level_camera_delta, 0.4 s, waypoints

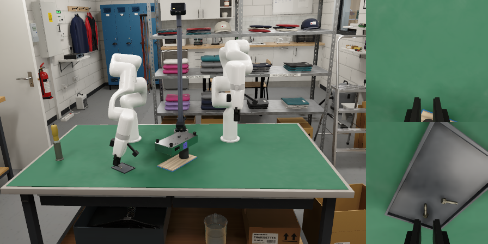R -393 758 1619, -31 95 5, -18 0 -98, 14. L 271 528 1640, 0 100 0, -26 0 -97, 14. Camera 797, -1 32 95, 100 3 0

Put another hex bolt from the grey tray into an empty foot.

R501507501500500500500 L500500500
